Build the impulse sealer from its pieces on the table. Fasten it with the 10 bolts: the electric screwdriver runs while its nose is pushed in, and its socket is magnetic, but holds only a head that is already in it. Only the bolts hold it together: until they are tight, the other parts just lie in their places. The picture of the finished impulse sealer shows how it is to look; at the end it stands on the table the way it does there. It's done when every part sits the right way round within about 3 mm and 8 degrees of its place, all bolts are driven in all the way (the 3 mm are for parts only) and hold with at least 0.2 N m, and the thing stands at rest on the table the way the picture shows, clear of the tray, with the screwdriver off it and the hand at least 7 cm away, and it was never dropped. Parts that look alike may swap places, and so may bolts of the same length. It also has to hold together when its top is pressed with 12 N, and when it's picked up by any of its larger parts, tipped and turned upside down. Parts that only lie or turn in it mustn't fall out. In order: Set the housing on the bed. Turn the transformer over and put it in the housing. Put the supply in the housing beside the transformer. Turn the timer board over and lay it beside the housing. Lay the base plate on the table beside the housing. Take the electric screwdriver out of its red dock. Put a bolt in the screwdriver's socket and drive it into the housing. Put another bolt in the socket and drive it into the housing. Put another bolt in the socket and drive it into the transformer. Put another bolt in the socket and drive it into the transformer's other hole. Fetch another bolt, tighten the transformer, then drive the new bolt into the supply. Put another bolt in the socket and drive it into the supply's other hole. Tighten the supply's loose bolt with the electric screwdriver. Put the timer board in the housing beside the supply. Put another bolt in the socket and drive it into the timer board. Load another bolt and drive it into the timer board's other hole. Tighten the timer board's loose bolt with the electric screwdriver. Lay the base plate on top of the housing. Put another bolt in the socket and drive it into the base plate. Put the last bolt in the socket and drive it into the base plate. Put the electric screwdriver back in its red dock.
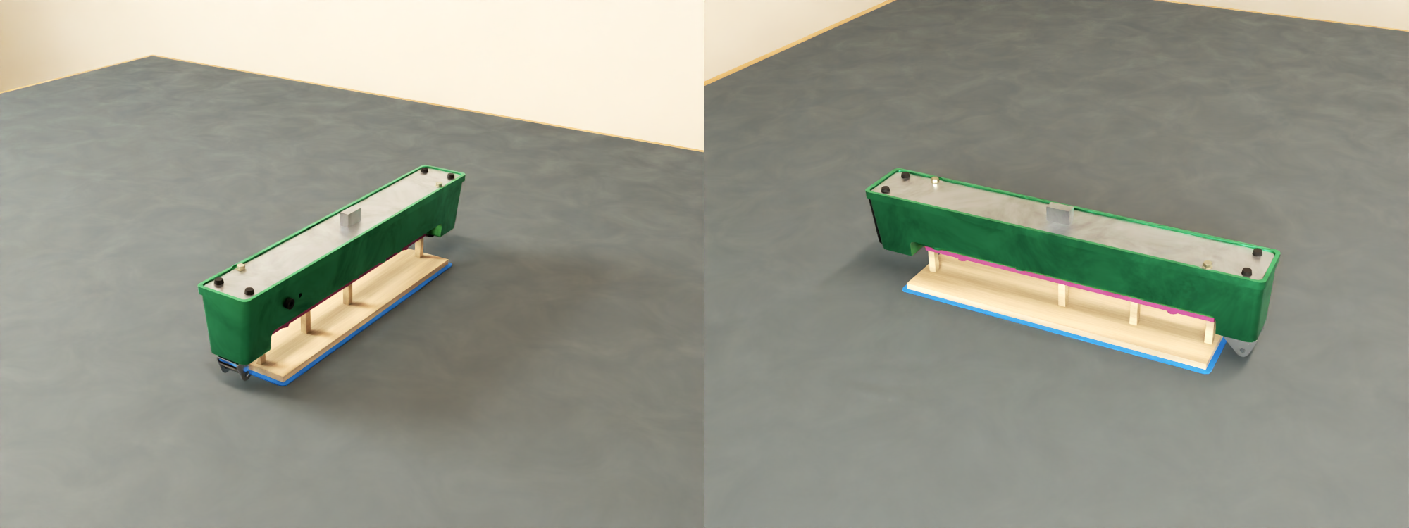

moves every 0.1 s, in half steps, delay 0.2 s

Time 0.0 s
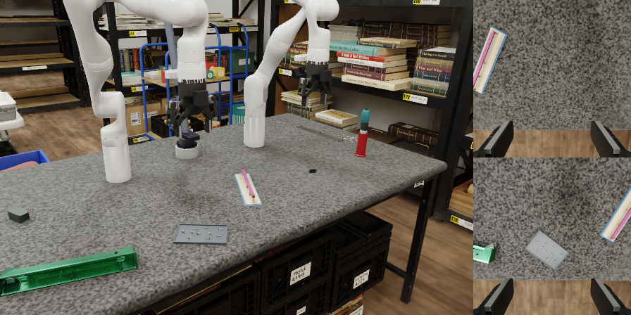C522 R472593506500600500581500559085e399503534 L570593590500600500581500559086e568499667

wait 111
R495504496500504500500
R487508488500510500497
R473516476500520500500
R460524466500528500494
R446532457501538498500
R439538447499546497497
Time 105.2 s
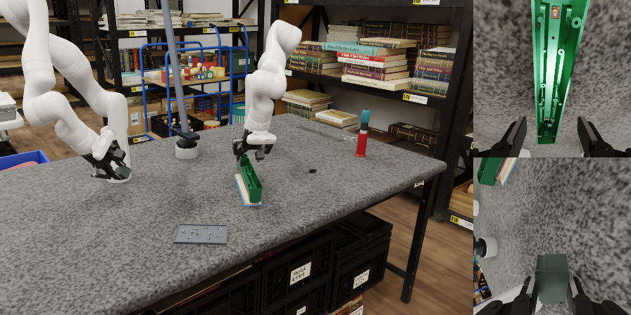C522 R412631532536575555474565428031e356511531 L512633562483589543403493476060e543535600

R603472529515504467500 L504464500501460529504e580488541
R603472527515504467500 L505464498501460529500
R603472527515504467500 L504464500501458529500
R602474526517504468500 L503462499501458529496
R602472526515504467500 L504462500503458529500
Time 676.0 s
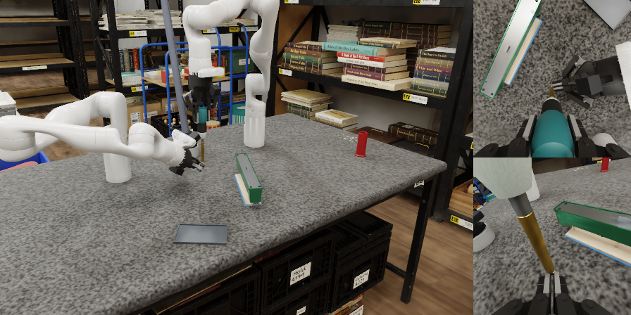C522 R470641565544553573576521439002e359590487 L472599567500600501421500438037e524507624

L503500497
R500498500499500497500
R500498500493500491500
R500498500488500482500 L500500500498500499500
R501498498483500478500
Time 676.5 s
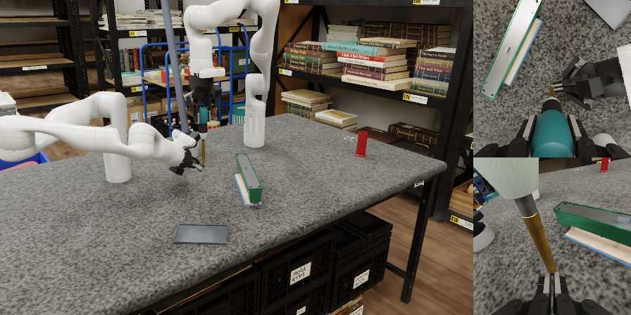C522 R470641565544553572576520439002e359590487 L473599566499600501421500438037e525507624

R501498498485500479500e473510508 L497500501498504499500e505502498
R500498500490500487500 L497500501498524499500e513510488
L496500500498546499500
R500498500 L496500498500558500500
R498498499501500498500 L498500499499560502500
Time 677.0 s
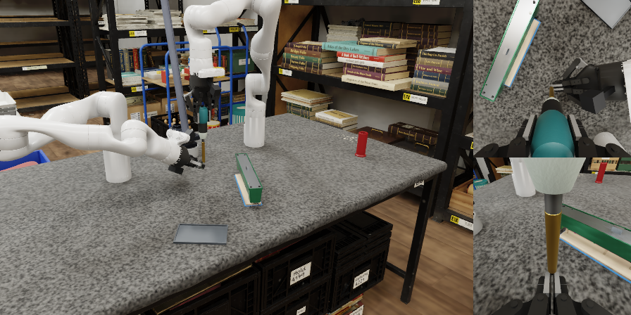C522 R470641565552554566578500437002e354590489 L473599567500600500417500444037e526508623

R500498500 L500500500499558502500
L498500499499558502500e517512485
L497502501500560500500
L499502502499568502500e532530470
L499502502499574502500e546548452
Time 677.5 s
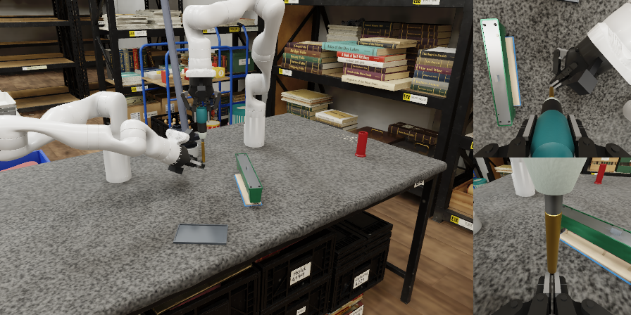C522 R470640565553554566578500437002e353590489 L472599567500600501400500495037e529511619

L501502498499532502500e524526473
L502502496501468503500e484482519
L501502498500428500500e456452549
L500502500496420498500e446448558
L499500502496426498500e448456552
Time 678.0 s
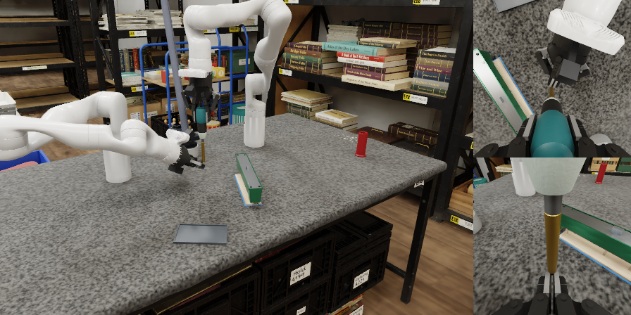C522 R470641565553554566578500438002e353590489 L472599567499600502403499525037e534515615

L500500500498454499500
hold
hold
L501502498499500502500
hold
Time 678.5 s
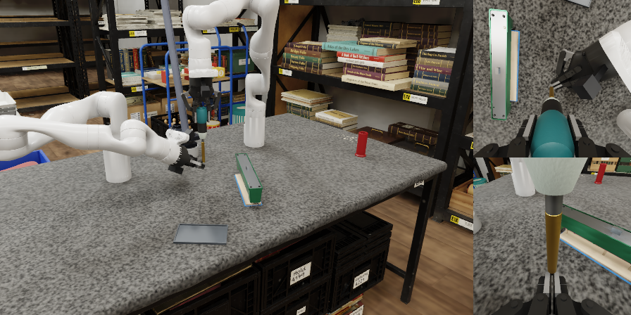C522 R470641565553554565578500437002e353590489 L472599567500600500403500476037e524507624

hold
L500502500
hold
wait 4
L500502500500498500500e494496504
L501502498500474500500e475488518
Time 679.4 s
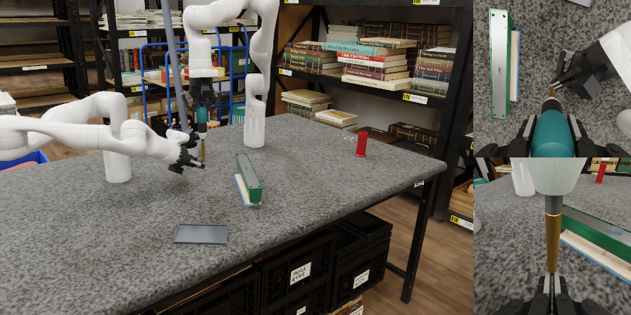C522 R470641565553554566578500437002e353590489 L472599567500600500403500475037e524507624

L501500498500444500500e457480532
L500500500498428499500e446478538
L500498500498428499500e443480539
L500498500498428499500e442484537
L500498500497450501500
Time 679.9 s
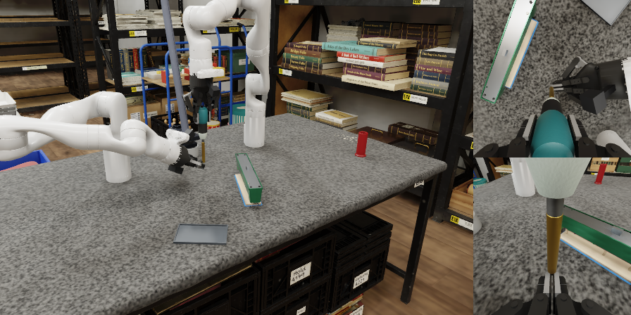C522 R470640565553554566578500437002e353590489 L472599567500600501421501439037e516504629

L498498499498506499500
L496498498500554500500e534506481
L498498499499574502500e558512468
L500498500500576504500e566516464
L499500497501574503500e563522461
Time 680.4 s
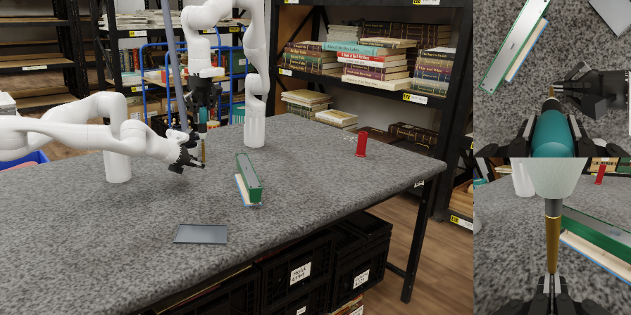C522 R470640564553554566578500437002e353590489 L472599567501600500423501437037e511503632

L498500499501572503500e561528456
L498500499501572503500e560534453
L500500500501564503500e554534457
L501500498499538502500
hold
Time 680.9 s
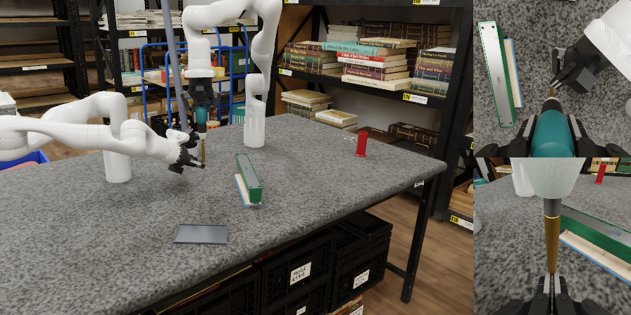C522 R470640564553554566578500437002e353590489 L472599567501600501400501500037e527509622

hold
hold
hold
hold
hold
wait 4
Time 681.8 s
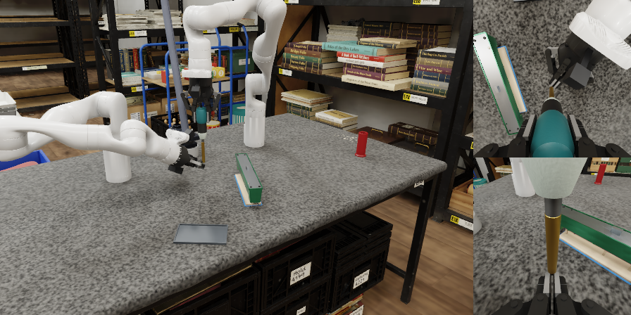C522 R470640564553554566578500437002e353590489 L472599567500600501401500510037e530512618

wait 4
R500500500500500500504
hold
hold
hold
R498498499500500500507
R494494493
R484484481 L499494502
R474468468 L501486503
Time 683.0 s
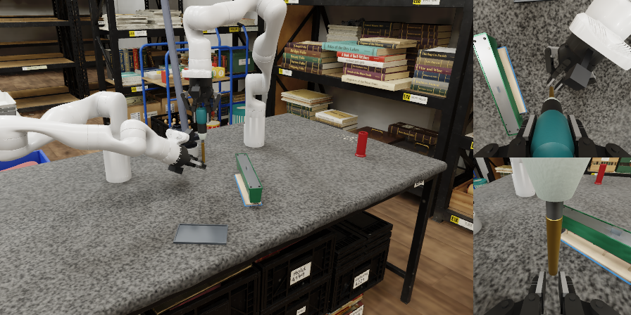C522 R470640565553554566578500437017e353590489 L472599567500600500401500510037e530511619

R464456455 L518484514500496500500
R457448446 L547488532500492500500e539476537
R460452449 L571494548500488500500
R470462462 L582496557502486501500
R483478478 L585498561502484501500
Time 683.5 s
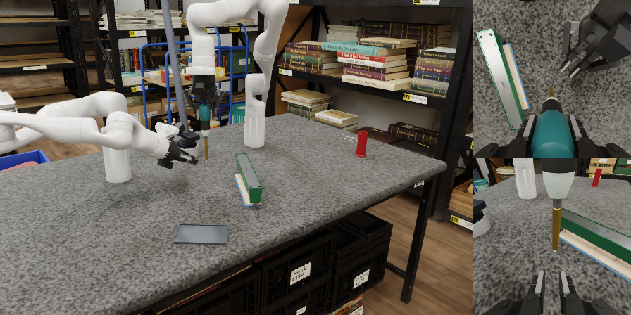C522 R462631555553554565578499437017e342588494 L477597570500600500400500507037e534509623

L589500562502484501500
L589500562500484500500e537466590
L589500562501484498500
R500500500 L574506552503486499500
L550516536502490501500
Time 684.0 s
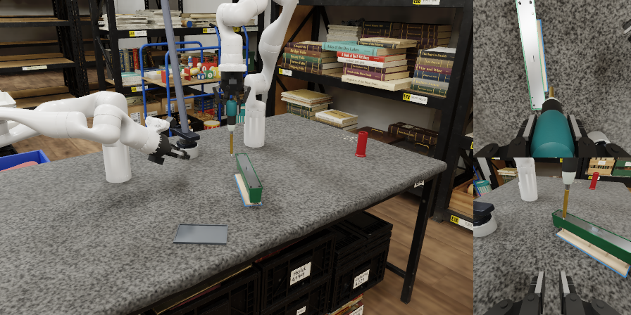C522 R458626550553554566578500437017e337586497 L499597586499600499400499493037e547498646

L527518518
L512508507
L502500501501500498500
L500498500
hold
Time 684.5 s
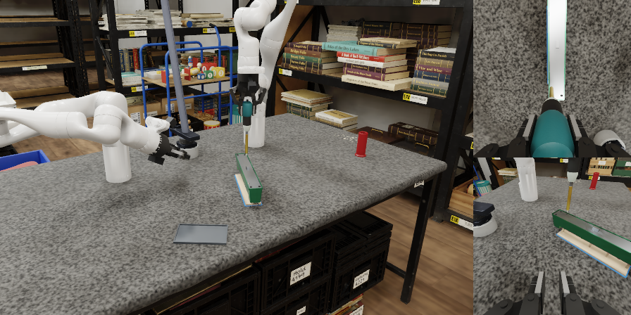C522 R458626550553554566578500437017e337586497 L511600594499600500401499486037e549494658

hold
hold
hold
hold
hold
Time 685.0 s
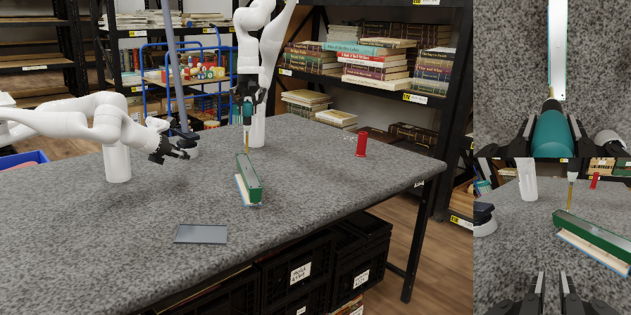C522 R458626550553554566578500437017e337586497 L511600594500600500401500486037e549494658

hold
hold
hold
hold
hold
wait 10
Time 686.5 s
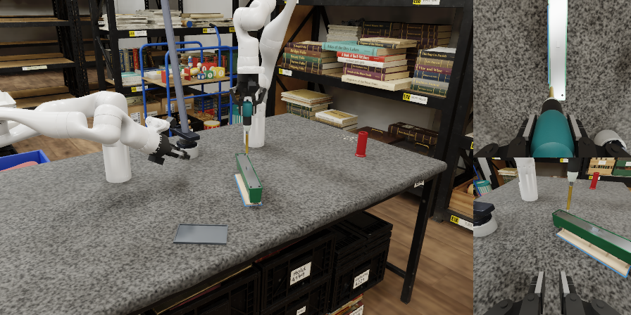C522 R458626550553554566578500437017e337586497 L511600594500600500401500486037e549494658

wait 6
L500500500
L499504502
L499508502
L499508502
L500508500
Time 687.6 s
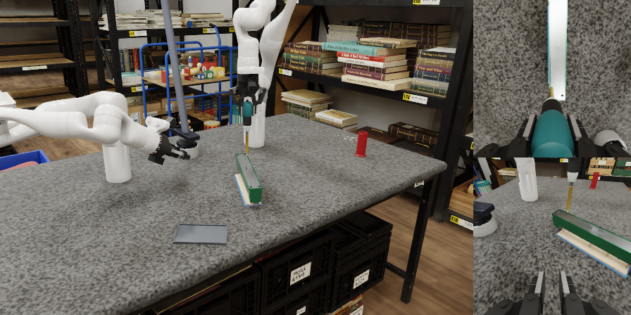C522 R458626550553554566578500437017e337586497 L511601594500600500401500486037e549494658

L500506500
L500504500
hold
L500504500
hold
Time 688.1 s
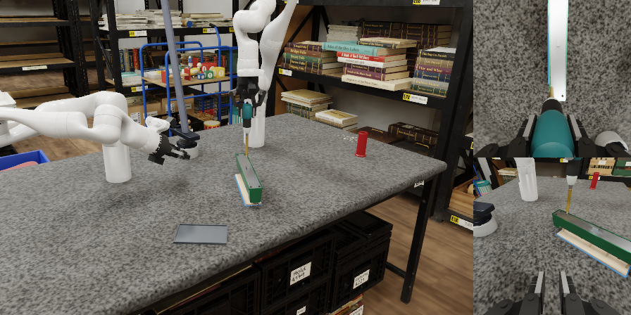C522 R458626550553554566578500437017e337586497 L511602594500600500401500486037e549495657

hold
hold
hold
hold
hold
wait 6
